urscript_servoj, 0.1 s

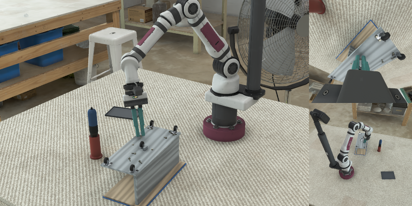R joints 24 29 102 9 58 78, 407 -100 145, 16 26 -95, -73 68 7, 6. Camera 1475 824 887, -71 -57 -41, -61 79 -3
servoj([0.4218, 0.5110, 1.7767, 0.1520, 1.0059, 1.3699])
rq_move(235)

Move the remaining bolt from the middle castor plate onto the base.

servoj([0.4205, 0.5178, 1.7783, 0.1556, 0.9969, 1.3676])
rq_move(234)
